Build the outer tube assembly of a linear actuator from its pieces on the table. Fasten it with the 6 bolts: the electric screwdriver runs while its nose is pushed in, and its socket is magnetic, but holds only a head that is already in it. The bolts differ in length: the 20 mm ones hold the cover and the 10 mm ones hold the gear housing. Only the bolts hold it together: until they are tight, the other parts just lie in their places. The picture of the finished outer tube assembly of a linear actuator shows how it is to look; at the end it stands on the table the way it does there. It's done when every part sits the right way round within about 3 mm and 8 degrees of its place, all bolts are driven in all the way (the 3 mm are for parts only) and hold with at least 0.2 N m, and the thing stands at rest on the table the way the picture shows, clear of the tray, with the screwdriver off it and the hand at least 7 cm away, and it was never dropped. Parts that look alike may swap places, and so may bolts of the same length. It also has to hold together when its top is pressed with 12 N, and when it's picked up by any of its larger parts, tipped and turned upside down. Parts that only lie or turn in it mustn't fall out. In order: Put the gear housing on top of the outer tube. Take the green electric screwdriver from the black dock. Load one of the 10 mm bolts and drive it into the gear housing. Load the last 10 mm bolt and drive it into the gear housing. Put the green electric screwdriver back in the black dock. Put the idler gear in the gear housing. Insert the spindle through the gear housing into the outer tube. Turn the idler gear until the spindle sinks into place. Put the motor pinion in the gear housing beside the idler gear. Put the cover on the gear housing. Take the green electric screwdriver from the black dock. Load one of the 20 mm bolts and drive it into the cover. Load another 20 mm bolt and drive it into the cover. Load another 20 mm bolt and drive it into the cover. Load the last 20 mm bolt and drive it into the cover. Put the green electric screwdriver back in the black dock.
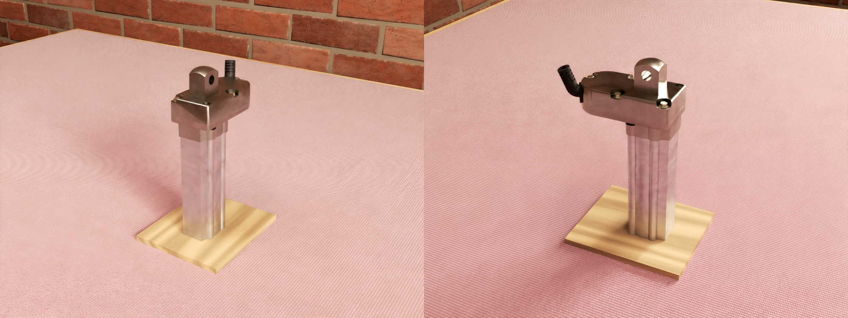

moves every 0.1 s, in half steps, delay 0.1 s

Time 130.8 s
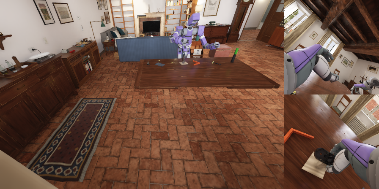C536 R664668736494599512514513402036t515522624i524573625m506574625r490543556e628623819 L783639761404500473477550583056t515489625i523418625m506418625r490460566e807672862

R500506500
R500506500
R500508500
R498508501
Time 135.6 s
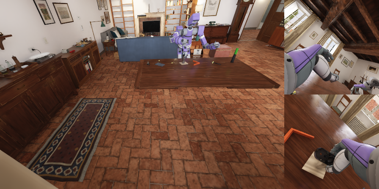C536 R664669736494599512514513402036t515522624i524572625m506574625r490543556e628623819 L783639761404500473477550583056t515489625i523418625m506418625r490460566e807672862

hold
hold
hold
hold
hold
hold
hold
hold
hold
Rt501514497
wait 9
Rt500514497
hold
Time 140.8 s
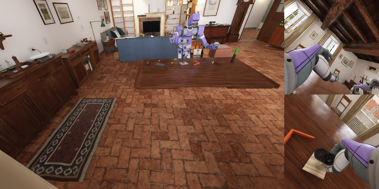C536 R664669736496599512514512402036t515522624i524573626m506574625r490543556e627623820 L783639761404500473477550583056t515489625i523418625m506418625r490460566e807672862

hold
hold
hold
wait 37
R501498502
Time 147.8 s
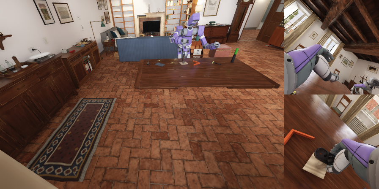C536 R664669736496599512514513402036t516522624i524573626m506575625r490543556e627623820 L783639761404500473477550583056t515489625i523418625m506418625r490460566e807672862

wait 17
R500502500
R500504500
R500506500i500492498
R502504499
R500506500t500514497
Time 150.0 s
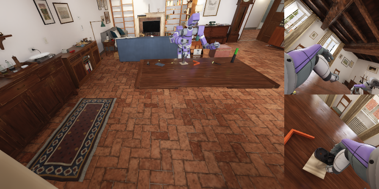C536 R664669736496599512514513402036t516522624i524573626m506574625r490543556e627623820 L783639761404500473477550583056t515489625i523418625m506418625r490460566e807672862

R500508500i499493499
R500500500
Rt501514497
hold
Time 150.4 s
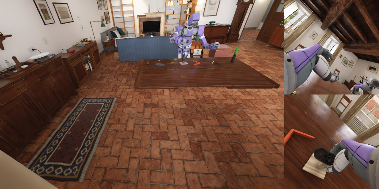C536 R664669736496599512514512402036t515522624i524573625m506575625r490543556e627623820 L783639761404500473477550583056t515489625i523418625m506418625r490460566e807672862

hold
hold
hold
hold
hold
hold
hold
hold
hold
hold
hold
hold
hold
hold
Rt502514497
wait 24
R500500500
R500498500
R500496500
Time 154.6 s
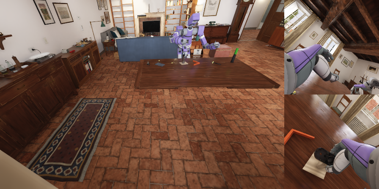C536 R664669736496599512514513402036t515522624i524573626m506575625r490543556e627623820 L783639761404500473477550583056t515489625i523418625m506418625r490460566e807672862

R500496500
Rt501514497
hold
hold
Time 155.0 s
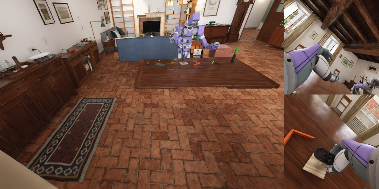C536 R664669736496599512514513402036t516522624i524573626m506575625r490543556e627623820 L783639761404500473477550583056t515489625i523418625m506418625r490460566e807672862

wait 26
Rt500514497
hold
hold
hold
Rt502513497
Ri499492498
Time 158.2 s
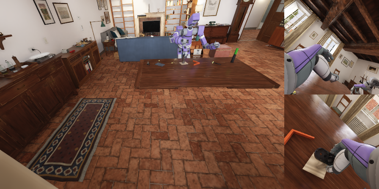C536 R664669736496599512514513402036t515522624i524573626m506575625r490543556e627623820 L783639761404500473477550583056t515489625i523418625m506418625r490460566e807672862

hold
hold
hold
hold
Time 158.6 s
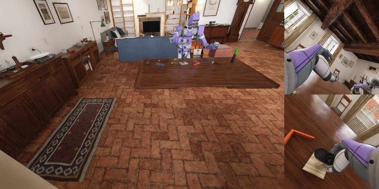C536 R664669736496599512514513402036t515522624i524572625m506575625r490543556e627623820 L783639761404500473477550583056t515489625i523418625m506418625r490460566e807672862

hold
hold
hold
hold
hold
hold
hold
Rm500494499
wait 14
Ri499493499
hold
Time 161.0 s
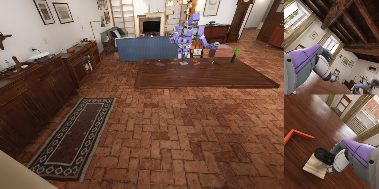C536 R664669736496599512514513402036t515522624i524572625m506575625r490543556e627623820 L783639761404500473477550583056t515489625i523418625m506418625r490460566e807672862

hold
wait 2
Rm499493498
hold
hold
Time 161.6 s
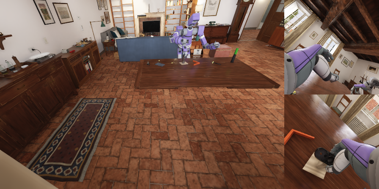C536 R664669736496599512514513402036t516522624i524573625m506575625r490543556e627623820 L783639761404500473477550583056t515489625i523418625m506418625r490460566e807672862

Rt500513497m500494498
hold
hold
hold
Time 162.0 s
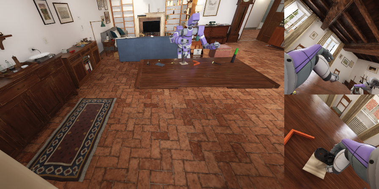C536 R664669736496599512514513402036t515522624i524573625m505574625r490543556e627623820 L783639761404500473477550583056t515489625i523418625m506418625r490460566e807672862

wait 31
Rt501513498
hold
hold
hold
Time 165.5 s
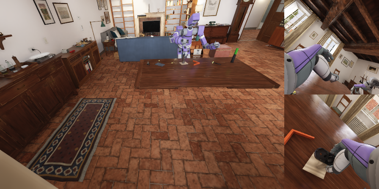C536 R664669736496599512514513402036t515522624i524573625m506574625r490543556e627623820 L783639761404500473477550583056t515489625i523418625m506418625r490460566e807672862

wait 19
Rt500514497
hold
hold
hold
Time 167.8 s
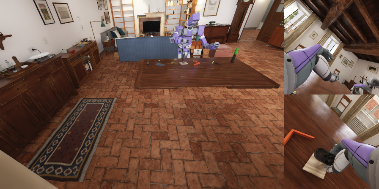C536 R664669736496599512514513402036t515522624i524573625m506574625r490543556e627623820 L783639761404500473477550583056t515489625i523418625m506418625r490460566e807672862

Rt501513497
hold
hold
Rt502513497
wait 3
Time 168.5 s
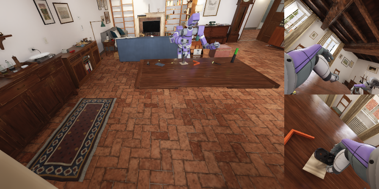C536 R664669736496599512514513402036t515522624i524573625m506574625r490543556e627623820 L783639761404500473477550583056t515489625i523418625m506418625r490460566e807672862

Rm501494499
hold
hold
Ri499492498
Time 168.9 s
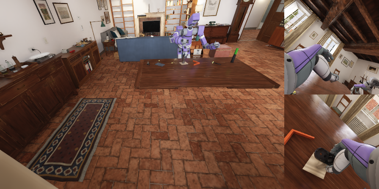C536 R664669736496599512514513402036t515522624i524573625m507575625r490543556e627623820 L783639761404500473477550583056t515489625i523418625m506418625r490460566e807672862

hold
hold
Ri499493499
Rt501514497
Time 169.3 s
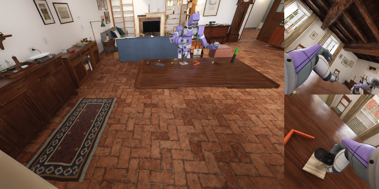C536 R664669736496599512514513402036t515522624i524572625m507574625r490543556e627623820 L783639761404500473477550583056t515489625i523418625m506418625r490460566e807672862

hold
Rm499494498
hold
hold
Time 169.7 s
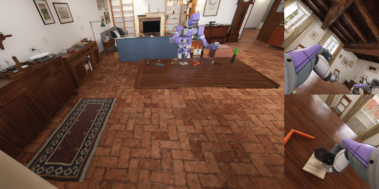C536 R664669736496599512514513402036t515522624i523573625m506574625r490543556e627623820 L783639761404500473477550583056t515489625i523418625m506418625r490460566e807672862

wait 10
Rm500494499
hold
hold
hold
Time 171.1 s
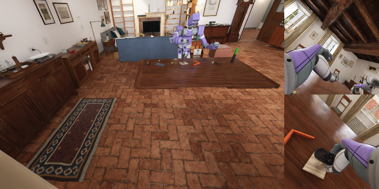C536 R664669736496599512514513402036t515522624i523573625m506574625r490543556e627623820 L783639761404500473477550583056t515489625i523418625m506418625r490460566e807672862

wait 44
Rm500493498
hold
hold
hold
hold
hold
hold
hold
hold
hold
hold
hold
hold
hold
hold
hold
hold
hold
hold
hold
hold
hold
hold
hold
hold
hold
hold
hold
hold
hold
hold
hold
hold
hold
hold
Ri500493498
hold
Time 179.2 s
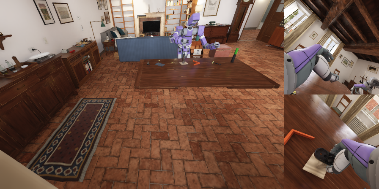C536 R664669736496599512514513402036t515522624i523573625m506574625r490543556e627623820 L783639761404500473477550583056t515489625i523418625m506418625r490460566e807672862

hold
Ri499493499
hold
hold
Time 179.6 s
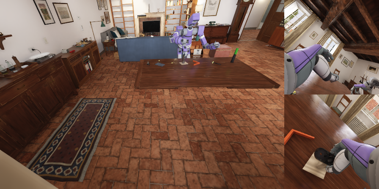C536 R664669736496599512514513402036t515522624i524572625m506574625r490543556e627623820 L783639761404500473477550583056t515489625i523418625m506418625r490460566e807672862

hold
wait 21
Rt502513498
hold
hold
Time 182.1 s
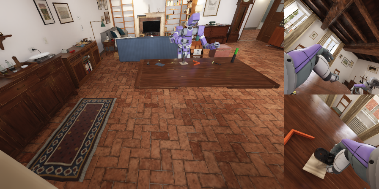C536 R664669736496599512514513402036t515522624i524572625m506574625r490543556e627623820 L783639761404500473477550583056t515489625i523418625m506418625r490460566e807672862

hold
Rt500514497
hold
hold
hold
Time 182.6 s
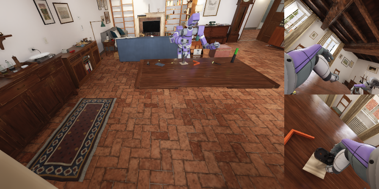C536 R664669736496599512514513402036t515522624i524572625m506574625r490543556e627623820 L783639761404500473477550583056t515489625i523418625m506418625r490460566e807672862

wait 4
R501498497
hold
hold
hold
R500502500
hold
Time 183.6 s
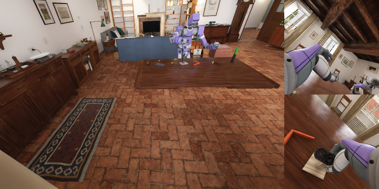C536 R665668736496599512514513402036t515522624i524572625m506574625r490543556e628623820 L783639761404500473477550583056t515489625i523418625m506418625r490460566e807672862

R500504500
R500504500
R500504500
R500506500
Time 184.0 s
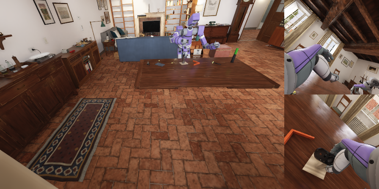C536 R665669736496599512514513402036t515522624i524572625m506574625r490543556e628623820 L783639761404500473477550583056t515489625i523418625m506418625r490460566e807672862

hold
R500500500
hold
hold
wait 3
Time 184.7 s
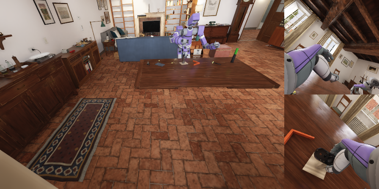C536 R665669736496599512514513402036t515522624i524572625m506574625r490543556e628623820 L783639761404500473477550583056t515489625i523418625m506418625r490460566e807672862

hold
hold
hold
hold
hold
hold
hold
hold
hold
hold
Rm500494499
hold
hold
hold
hold
hold
hold
Rt501514497
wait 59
Rt502514497
hold
hold
Rt501514497
hold
hold
hold
hold
R498502501
Ri500494499
R497502499
hold
hold
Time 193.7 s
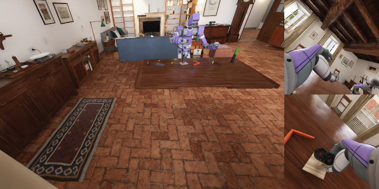C536 R664669736496599512514513402036t516522624i524572625m506574625r490543556e628623820 L783639761404500473477550583056t515489625i523418625m506418625r490460566e807672862

R500504500
hold
R500502500
hold
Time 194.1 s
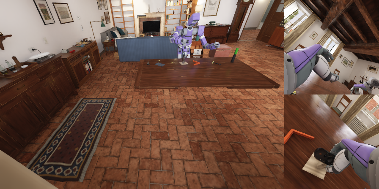C536 R664669736496599512514513402036t516522624i525572625m506574625r490543556e628623820 L783639761404500473477550583056t515489625i523418625m506418625r490460566e807672862

hold
hold
R498502501
hold
Ri499493499m500493498
hold
R499502498
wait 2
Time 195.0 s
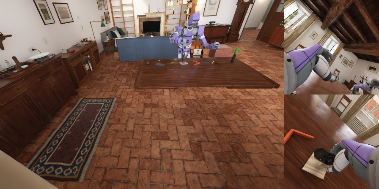C536 R664669736496599512514513402036t516522624i525572625m506574625r490543556e627623820 L783639761404500473477550583056t515489625i523418625m506418625r490460566e807672862

R500502500
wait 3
R500504500
hold
hold
Rm500494499
hold
hold
Re496484500
hold
hold
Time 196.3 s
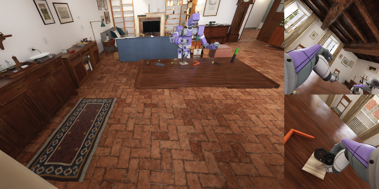C536 R664669736496599512514512402036t516522624i525572625m506574625r490543556e627622820 L783639761404500473477550583056t515489625i523418625m506418625r490460566e807672862

R500502500
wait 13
Ri498493499
hold
hold
hold
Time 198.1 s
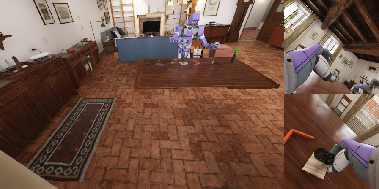C536 R664669736496599512514512402036t515522624i524572626m506574625r490543556e627621820 L783639761404500473477550583056t515489625i523418625m506418625r490460566e807672862

hold
Rm500493498
hold
hold
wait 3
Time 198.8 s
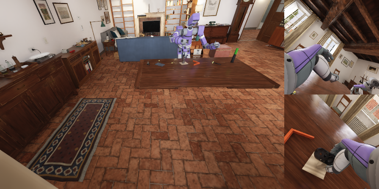C536 R664670735496599512514513402036t516522624i523573626m506574625r490543556e627621820 L783639761404500473477550583056t515489625i523418625m506418625r490460566e807672862

hold
hold
hold
hold
hold
Ri500493499
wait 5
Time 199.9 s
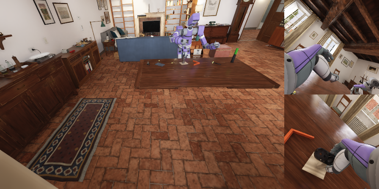C536 R664670735496599512514513402036t516522624i524573626m506574625r490543556e627621820 L783639761404500473477550583056t515489625i523418625m506418625r490460566e807672862

hold
hold
hold
hold
hold
hold
hold
hold
hold
hold
hold
hold
hold
hold
hold
hold
hold
hold
hold
hold
hold
Rt500514497
hold
hold
Rt501514497
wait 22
Rt502514497
hold
hold
Rt501514497i499492498
hold
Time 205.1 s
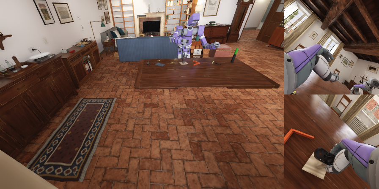C536 R664670735496599512514513402036t516522624i524573626m506574625r490543556e627621820 L783639761404500473477550583056t515489625i523418625m506418625r490460566e807672862

Rm500494498
Ri499493499
hold
hold
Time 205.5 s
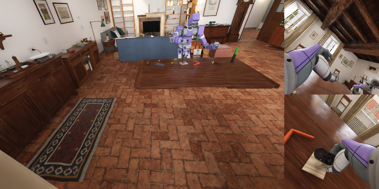C536 R664670735496599512514513402036t516522624i524573625m506574625r490543556e627621820 L783639761404500473477550583056t515489625i523418625m506418625r490460566e807672862

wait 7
Rm499494499
hold
Rt500514497
hold
hold
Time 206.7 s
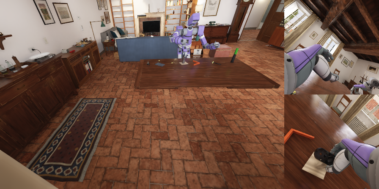C536 R664670736496599512514513402036t515522624i524573626m505575625r490543556e627621820 L783639761404500473477550583056t515489625i523418625m506418625r490460566e807672862

hold
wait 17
Ri499492498
hold
hold
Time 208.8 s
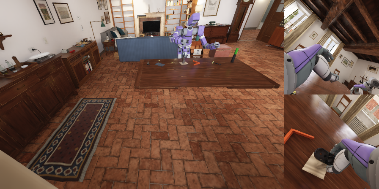C536 R664670736496599512514513402036t515522624i524573626m505575625r490543556e627621820 L783639761404500473477550583056t515489625i523418625m506418625r490460566e807672862

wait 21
Rm501493498
hold
hold
hold
hold
hold
hold
hold
Rt502514497
hold
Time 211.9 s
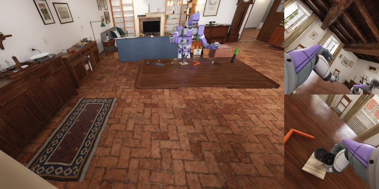C536 R664670735496599512514513402036t515522624i524573625m506575625r490543556e627621820 L783639761404500473477550583056t515489625i523418625m506418625r490460566e807672862

hold
hold
Rt501514497
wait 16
Rm499494499
hold
hold
hold
hold
hold
Ri500493499
hold
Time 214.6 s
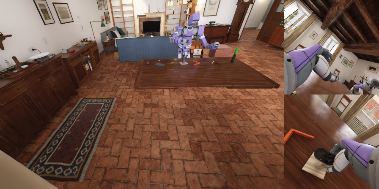C536 R664670736496599512514513402036t515522624i524573625m505575625r490543556e627621820 L783639761404500473477550583056t515489625i523418625m506418625r490460566e807672862

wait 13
Rm501493498
hold
hold
Rt500514497i499492499
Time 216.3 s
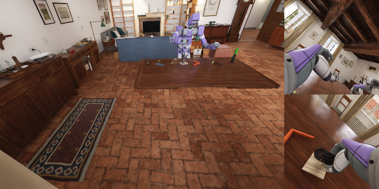C536 R664670735496599512514513402036t515522624i524573625m506575625r490543556e627621820 L783639761404500473477550583056t515489625i523418625m506418625r490460566e807672862

hold
hold
Rt501514497
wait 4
Rt502514497
hold
hold
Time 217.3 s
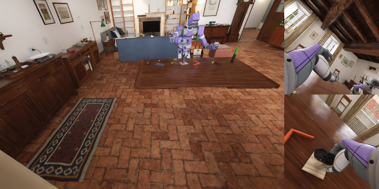C536 R664670735496599512514513402036t515522624i524573626m507575625r490543556e627621820 L783639761404500473477550583056t515489625i523418625m506418625r490460566e807672862

hold
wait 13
R500502500
R500504500
R500506500
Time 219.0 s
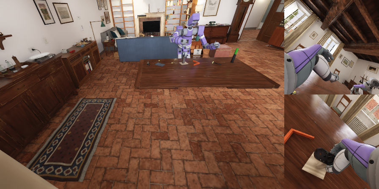C536 R664670735496599512514513402036t516522624i524573626m507574625r490543556e627621820 L783639761404500473477550583056t515489625i523418625m506418625r490460566e807672862

hold
R500504500
R501504502
R501504502
